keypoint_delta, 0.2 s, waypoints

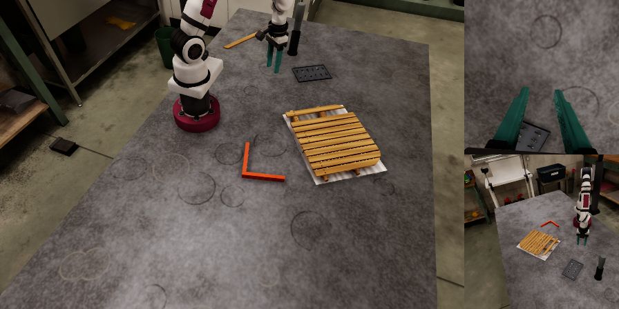R 162 666 950, 0 100 -3, -50 3 87, 38. Camera 745, 0 79 61, 100 0 0

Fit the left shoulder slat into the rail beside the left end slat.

R487502550502501505498499503
